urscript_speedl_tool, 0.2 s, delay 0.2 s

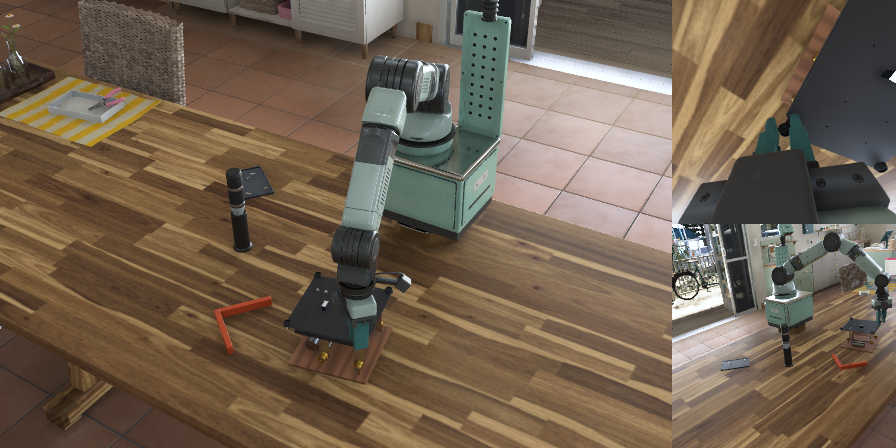R 1 1140 1216, 0 100 -1, -25 1 97, 18. Camera 1263, -2 58 82, 100 4 0

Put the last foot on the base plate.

speedl(in_tool([0.000, 0.000, 0.000, 0.00, 0.00, 0.00]), a=5)
rq_move(178)
